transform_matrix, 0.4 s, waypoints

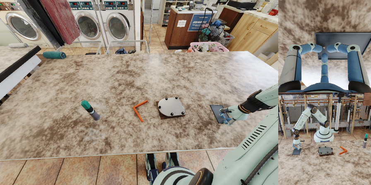R 281 -398 15, -1 0 -100, 80 -59 -1, 16, tips 0 -16 133, 14 8 133, -14 8 132. Base. Camera 57 207 639, 62 -3 -78, -4 -100 0
matrix: 0.595 0.804 -0.008 0.281 0.804 -0.595 0.003 -0.398 -0.003 -0.009 -1.000 0.015; gripper: 0.016; thumb: 0.000 -0.016 0.133; index: 0.014 0.008 0.133; middle: -0.014 0.008 0.132
base: 0.000 0.000 0.000

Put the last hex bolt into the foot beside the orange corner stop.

matrix: 0.595 0.797 -0.102 0.279 0.804 -0.590 0.079 -0.405 0.003 -0.129 -0.992 0.033
